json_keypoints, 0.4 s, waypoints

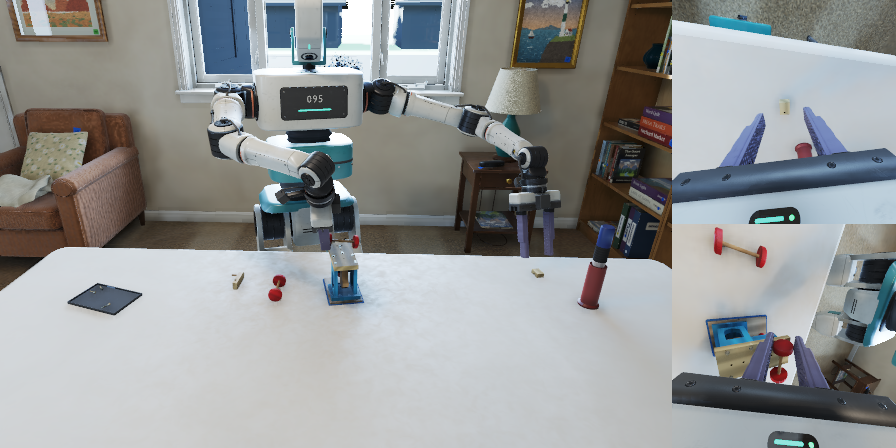R 479 -47 133, -47 17 -87, -85 16 49, 34. L 560 531 62, 34 -1 -94, 1 100 0, 64. Base. Camera 1511 -280 642, -89 22 -40, 24 97 0
{"right": {"points": [535.5, -67.5, 236.7, 502.1, -51.3, 119.5, 456.3, -42.8, 146.0]}, "left": {"points": [519.0, 532.0, 175.2, 560.2, 573.2, 62.1, 559.5, 489.0, 62.5]}, "base": [0.0, 0.0, 0.000]}

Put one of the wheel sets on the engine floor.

{"right": {"points": [535.9, -74.3, 231.8, 487.9, -52.5, 123.5, 470.8, -49.6, 133.5]}, "base": [0.1, -0.1, 0.000]}
